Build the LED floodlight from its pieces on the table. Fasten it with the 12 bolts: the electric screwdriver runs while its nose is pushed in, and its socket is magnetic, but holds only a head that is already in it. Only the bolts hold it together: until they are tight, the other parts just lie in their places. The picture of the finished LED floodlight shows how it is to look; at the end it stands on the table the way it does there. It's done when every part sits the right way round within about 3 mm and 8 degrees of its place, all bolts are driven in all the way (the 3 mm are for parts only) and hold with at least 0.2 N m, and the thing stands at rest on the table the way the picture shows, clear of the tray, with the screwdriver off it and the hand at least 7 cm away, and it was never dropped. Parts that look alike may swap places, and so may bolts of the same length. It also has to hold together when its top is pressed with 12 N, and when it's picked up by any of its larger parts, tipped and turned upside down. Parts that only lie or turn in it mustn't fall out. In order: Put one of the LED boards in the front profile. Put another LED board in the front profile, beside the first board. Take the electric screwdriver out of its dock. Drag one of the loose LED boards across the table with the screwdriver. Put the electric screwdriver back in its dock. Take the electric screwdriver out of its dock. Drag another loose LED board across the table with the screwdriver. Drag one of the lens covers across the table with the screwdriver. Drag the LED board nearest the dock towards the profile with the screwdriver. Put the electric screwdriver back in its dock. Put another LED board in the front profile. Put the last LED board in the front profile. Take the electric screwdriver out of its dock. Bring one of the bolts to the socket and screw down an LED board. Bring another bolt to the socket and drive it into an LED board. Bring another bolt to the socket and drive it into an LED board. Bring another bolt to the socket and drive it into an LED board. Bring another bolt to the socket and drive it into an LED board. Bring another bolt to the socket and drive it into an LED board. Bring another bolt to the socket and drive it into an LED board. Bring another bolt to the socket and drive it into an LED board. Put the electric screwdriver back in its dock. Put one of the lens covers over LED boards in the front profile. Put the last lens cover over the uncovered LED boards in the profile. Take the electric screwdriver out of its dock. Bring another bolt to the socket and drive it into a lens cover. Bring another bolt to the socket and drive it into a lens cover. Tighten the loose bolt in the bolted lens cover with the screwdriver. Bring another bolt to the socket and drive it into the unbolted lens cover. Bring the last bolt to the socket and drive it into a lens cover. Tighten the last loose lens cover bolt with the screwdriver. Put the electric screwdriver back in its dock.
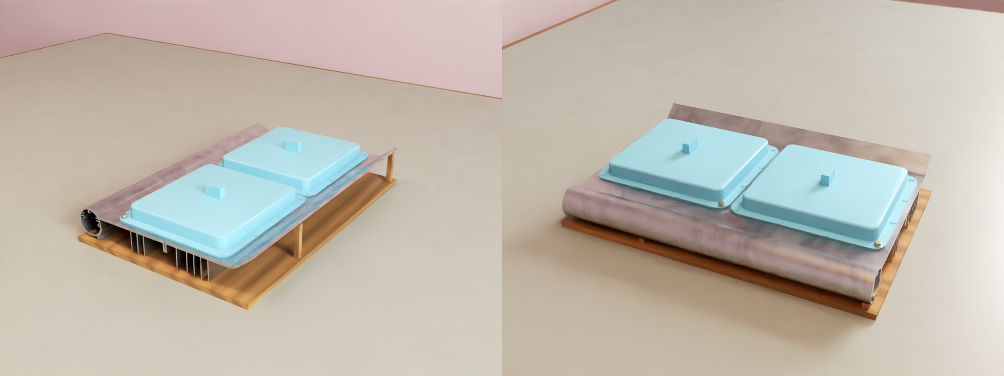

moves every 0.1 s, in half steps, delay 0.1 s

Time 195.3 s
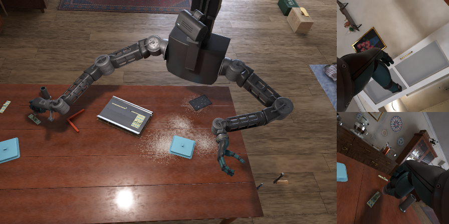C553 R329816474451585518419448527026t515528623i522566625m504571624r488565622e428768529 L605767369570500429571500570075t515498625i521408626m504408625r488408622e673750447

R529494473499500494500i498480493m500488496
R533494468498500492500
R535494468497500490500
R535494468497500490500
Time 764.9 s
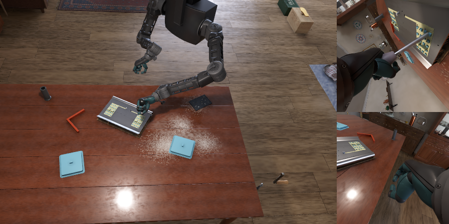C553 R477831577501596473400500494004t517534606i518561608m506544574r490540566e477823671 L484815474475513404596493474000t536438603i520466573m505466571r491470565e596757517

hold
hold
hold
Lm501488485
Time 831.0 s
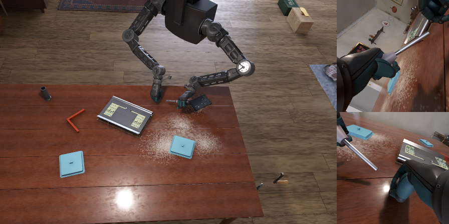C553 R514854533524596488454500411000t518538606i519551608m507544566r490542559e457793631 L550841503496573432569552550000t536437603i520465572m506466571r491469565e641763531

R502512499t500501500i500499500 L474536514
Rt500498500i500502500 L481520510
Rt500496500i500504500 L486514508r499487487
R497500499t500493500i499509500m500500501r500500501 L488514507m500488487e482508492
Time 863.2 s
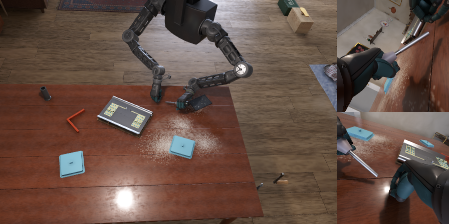C553 R514853532525596488455500411000t518539606i520552608m506544566r490541559e456794632 L551843504495573432570551550000t536437603i519465572m506466571r491469565e642764532

R499512498t500501500i500499500 L498476501
Rt500498500i500502500 L501456502
R502500499t500496500i500504500 L501440502
R500500500501500502500t500494500i499508500m500500501r500500501 L504440498
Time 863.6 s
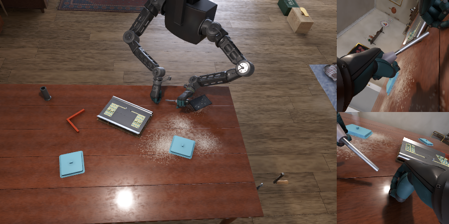C553 R514855532525596487454500411000t518537606i520554608m506544566r490541559e457795632 L551835504495573432570551550000t536437603i519465572m506466571r491469565e646760534

R495500503504500507500t500497500m500500504r500499504 L513462491
R492500507507500512500m500500506r500499505 L518492488
R487500509510500519500m500500505r500499504 L502530499e483506489
R485500510514500526500m500500504r500500503 L479558511
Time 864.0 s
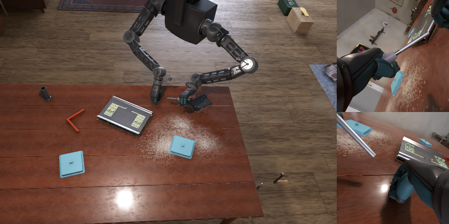C553 R513856533518598491454500411003t518534606i519560608m506543571r490540563e458795631 L554832502496573432570551550000t536437603i519465572m506466571r491469565e650757536

R484500509515500528500 L464562517
R492500507512500523500t500505501i500495500 L467554518
R499500503507500512500 L476536515
Ri500495500 L481524510
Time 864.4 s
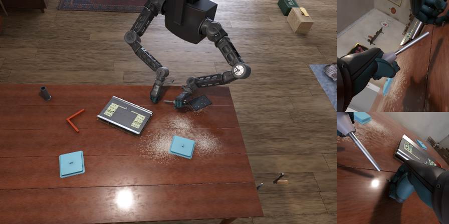C553 R510856535500600500454500411000t518538607i519556608m506543574r490540566e461791625 L547845506495573432570551550000t536437603i519465572m506466571r491469565e637766530

R500502500i501495500 L483516507
R500504500 L488514507e479510491
Rt500504500i500497500e496500497 L493512504m499488487
R501506502t500500499i500499500 L496506502
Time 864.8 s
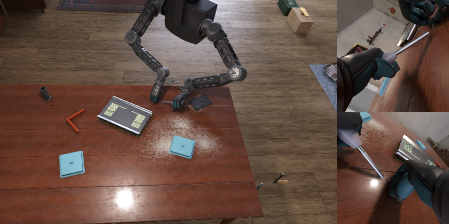C553 R510856535500600500454500411000t518539607i519552608m506543574r490540566e461792625 L544848507495573432570551550000t536437603i519465572m505466571r491469565e633768529

Rt500503498i500497499m500500499r500500499 L499502503
Rm500500497r500500497
Ri500497499m500500497 Lm500488487
Rm500500497r500500497
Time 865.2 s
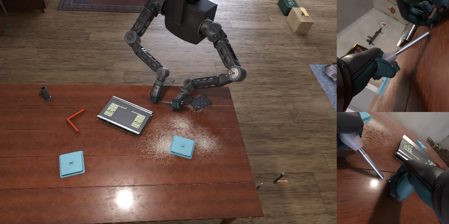C553 R510856535500600500454500411000t517540606i519551607m507543572r490540564e461791625 L544849507495573432570551550000t536437603i519465572m505466571r491469565e632769528

Rm500500497r500500497
Rm500500497
Rm500500497r500501498
Rm500501498
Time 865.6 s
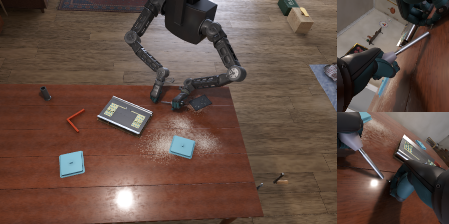C553 R510856535500600500454500411000t517540606i519551607m507544568r490541560e461791625 L544849507495573432570551550000t536437603i519465572m505466571r491469565e632769528

Rr500501499
Lr499488486
Lm500488487
Li502490486
hold
hold
hold
hold
hold
hold
hold
hold
hold
Lm501488487
hold
hold
hold
Lm500488487
hold
hold
hold
Lm499488487
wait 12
Lm500488487
hold
hold
hold
hold
R502504504 L502498499
R498496505 L512490493
R494486506 L525478487
R495486503 L531472481
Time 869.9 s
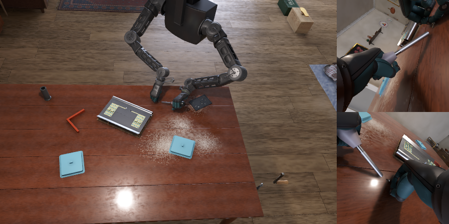C553 R509855536500600500454500411000t517540606i519551608m507544566r490542559e460791625 L546847507495573432570551550000t536437603i520465572m505466571r491469565e633768528

R497492499 L530472479
L520480487
hold
hold
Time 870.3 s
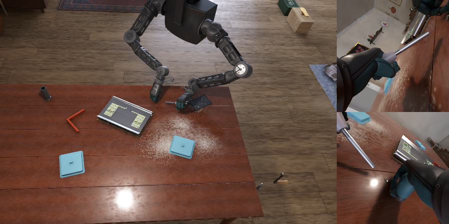C553 R509854536500600500454500411000t517540606i519551608m507544566r490542559e459791626 L551843503495573432570551550000t536437603i520465572m505466571r491469565e641763531

hold
Lr498488486
hold
hold
R500496500
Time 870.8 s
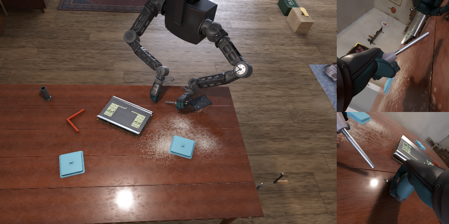C553 R509854536500600500454500411000t517540606i519551608m507544566r490542559e459791626 L551843503495573432570551550000t536437603i520465572m505466571r491469565e641763531

R498482501498502496500 Lm501488487
R497474504492508489500
R495478507481522474500t500500499i500502499m500500502r500499502
R495492512477528467500t500496500i499506500r500499505e478526548
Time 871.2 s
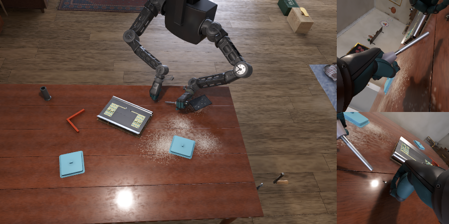C553 R509850536504600497452500412000t517540606i519551608m507544566r490542559e457791627 L551843503495573432570551550000t536437603i520465572m506466571r491469565e641763531

R496506509483522473500t500494500i499508500m500498505r500499506
R496512502491512484500i499506501
Rm499500505r500500502 Lm500488487r499488487
R500502500m499500502r500500501
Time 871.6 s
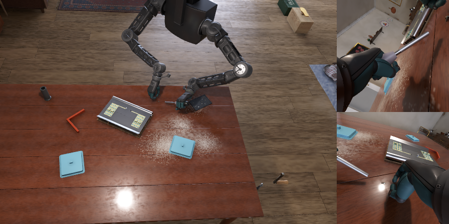C553 R508851537522596483438500421002t517534606i518559608m507543572r490540565e455796635 L551843503495573432570551550000t536437603i520465572m506466571r491469565e641763531

Rm500501502
hold
Lm499488486
hold
hold
hold
hold
Lm500488487
hold
hold
hold
Lr499488486
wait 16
Lm501488487
hold
hold
hold
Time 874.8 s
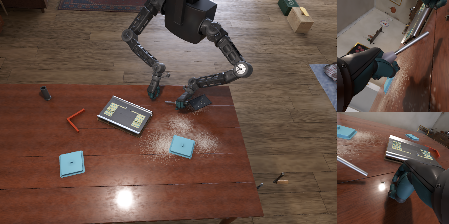C553 R508850538522596483438500421003t517534606i518560608m507544574r490540566e455796635 L551843503495573432570551550000t536437603i520465572m506466571r491469565e641763531

Lm500488487
R504502495
R516508487
R525512479
R525516479498500501500
R517518486 Lm499488487
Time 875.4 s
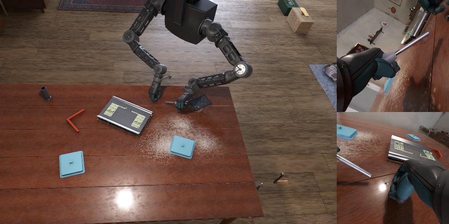C553 R512852534522596483438500421003t517534606i518560608m507544574r490540566e459797632 L551843503495573432570551550000t536437603i520465572m506466571r491469565e641763531

R509520495
R502518499
R500510500
hold
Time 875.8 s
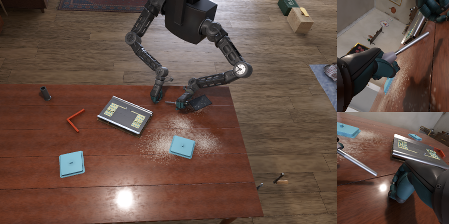C553 R514856533521596483438499421003t517534606i518560608m507544574r490540566e461798632 L551843503495573432570551550000t536437603i520465572m505466571r491469565e641763531

hold
Rt500500501
hold
Ri500501500
Rt500504501i500496500
hold
Ri500495500 Lm500488487
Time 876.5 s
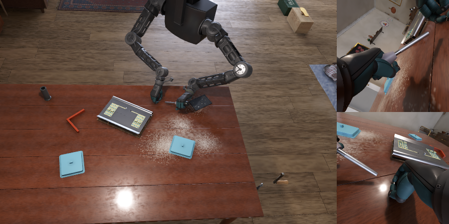C553 R514856533521596483438499421000t518537606i518557608m507544574r490540566e461798632 L551843503495573432570551550000t536437603i520465572m505466571r491469565e641763531

Rt500502500i501495500
Ri500499500
Rt500498499i500499499
Rt500500499i500498499m500500497r500500497
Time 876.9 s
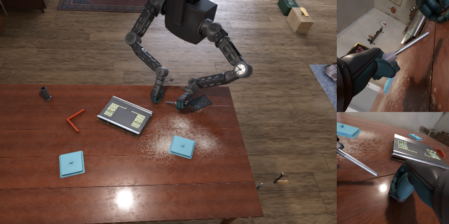C553 R514856533521596483438499421000t518537606i519555608m507544574r490540566e461798632 L551843503495573432570551550000t536437603i520465572m505466571r491469565e641763531

hold
Rt500502499m500500497r500500497
R500500500i500498499m500500497r500500497
R500494500m500500497e495492496
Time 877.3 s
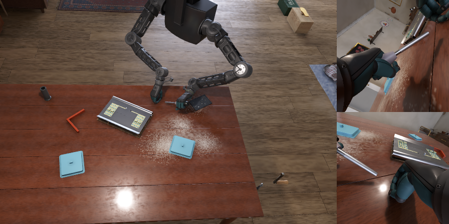C553 R514856533521596483438499421000t518537605i519554607m507544570r490540562e461798632 L551843503495573432570551550000t536437603i520465572m505466571r491469565e641763531

R500486500t500502500m500500497r500501498
R499478498i500498499m500500497r500501498
R499478498i500498500
R502482499t500501500
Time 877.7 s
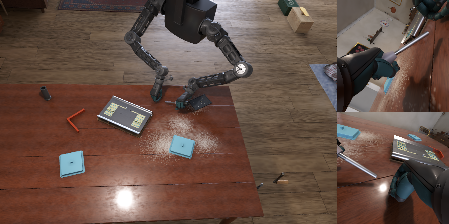C553 R514853533521596483438499421000t518538605i519552607m507544567r490541560e460797631 L551843503495573432570551550000t536437603i520465572m505466571r491469565e641763531

R500490500t500502500
Ri500498499 Lm501488487
hold
Rt500503499
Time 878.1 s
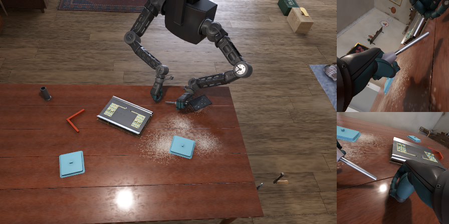C553 R514851533521596483438499421000t518539606i519552607m507544566r490541559e460796631 L551843503495573432570551550000t536437603i520465572m506466571r491469565e641763531

hold
hold
Ri500497499 Lm500488487
hold
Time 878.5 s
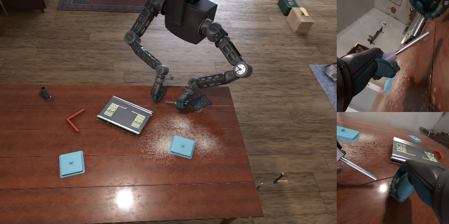C553 R514851533521596483438499421000t518539606i519552608m507544566r490541559e460796631 L551843503495573432570551550000t536437603i520465572m506466571r491469565e641763531

hold
Lm499488487
hold
Lr499488487
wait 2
Ri501497498
hold
R501496497500496500500
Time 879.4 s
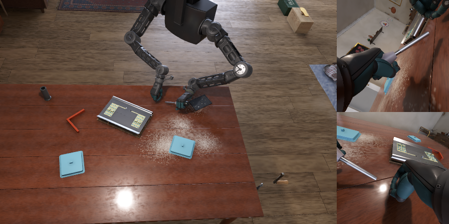C553 R514851533521596483438499421000t518539606i519552608m507544566r490541559e460796631 L551843503495573432570551550000t536437603i520465572m505466571r491469565e641763531

R501492497500486500500
R498498496500478500500
R497516495500474500500
R501528497499480498500 Lm500488487
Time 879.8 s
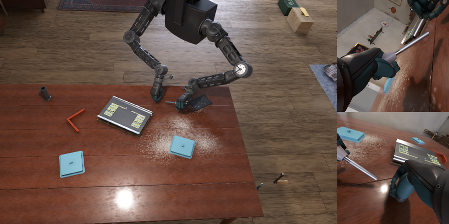C553 R513851533523596485448499415000t518539606i520552608m507544566r490541559e457795631 L551843503495573432570551550000t536437603i520465572m505466571r491469565e641763531

R502528499499490498500e496500502
R500520500t500501499i500499499 L500490500
Rt501500500i500499500 L498472501
R500502500t500498500i500502500 L498452501
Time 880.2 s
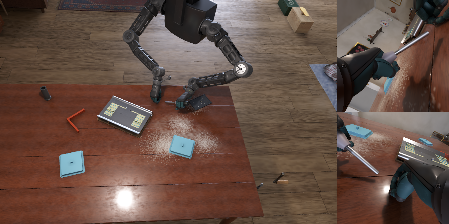C553 R514856532525596487454499411000t518539606i520552608m507544566r490541559e457795632 L551842503495573432570551550000t536437603i520465572m505466571r491469565e642762532

Rt500496500i500505500 L500440500
R498500501502500504500t499493500i499509500m500500502r500500502 L510446497
R495498503505500509500m500500505r500499504 L524468489
R492498507509500516500m500500506r500499505 L519502490
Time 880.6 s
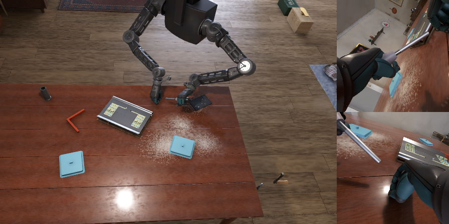C553 R513856533523597488454500411003t518533606i519558608m507544567r490541560e457795631 L552831503495573432570551550000t536437603i520465572m505466571r491469565e649757535

R487498509512500523500t500499500i499501500m500500505r500499504 L496538500
R485500510514500526500t500501500 L472560511e447532470
R487500509514500526500t500502500 L463560516
R496500505510500519500t500504500i500495500m499500501r500500501 L469546514
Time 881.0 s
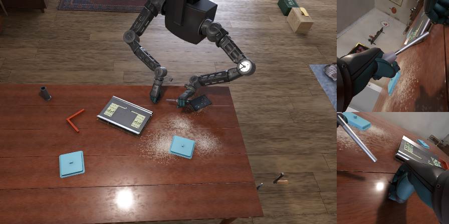C553 R510856535509599495454500411005t517532606i518561608m507544573r490540565e459792628 L551838503495573432570551550000t536437603i520465572m505466571r491469565e644761533

Rt500504500 L480532513m501488487
Rt500504500i500495500 L483520511
R498504501i500495500 L485516510
R500506500i501495500 L490514507e481508490
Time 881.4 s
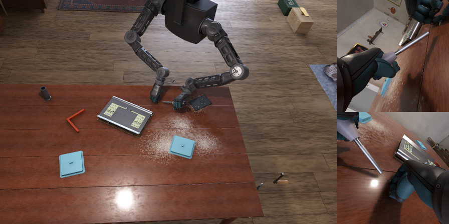C553 R510856535500600500454500411000t517537606i519556608m506543574r490540566e461791625 L545846506495573432570551550000t536437603i520465572m506466571r491469565e634768529

Rt500502500 L494512506i501490486
Rt500502500 L495506503m500488487
Rt500504500
Rt500504500
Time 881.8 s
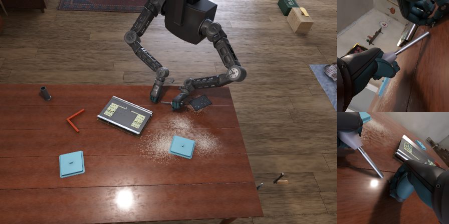C553 R509856535500600499454500411000t517539606i520552607m506543574r490540566e460791625 L544849507495573432570551550000t536437603i519465572m506466571r491469565e632769528

Rt500499500i499500500 Lm499488487
Rt500502498i500497499m500500499r500500499
Rm500500497r500500497 Li502490486
hold
Rm500500497r500500497 Lr499488486
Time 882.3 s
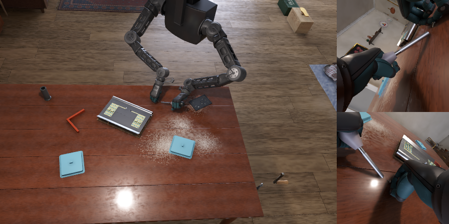C553 R509856535500600499454500411000t517540606i519551607m506543572r490540564e460792625 L544849507495573432570551550000t536437603i519465572m505466571r491469565e632769528

Rm500500497r500500497
Rm500500497
Rm500500497r500501498
hold
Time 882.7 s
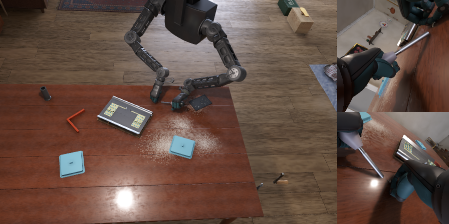C553 R509856535500600499454500411000t517540606i519551607m506544568r490540560e460792625 L544849507495573432570551550000t536437603i519465572m505466571r491469565e632769528

Rr500501499
Rm500501499 Lm500488487
Rr500501499
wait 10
Lm501488487
hold
hold
hold
hold
Lm500488487
hold
Lr498488486
Lm499488487
hold
hold
hold
hold
Lr499488486
Li502490486
hold
hold
hold
Lm500488487
hold
hold
hold
L503498501
R497496506 L513488495
R493488508 L525478487r499488486
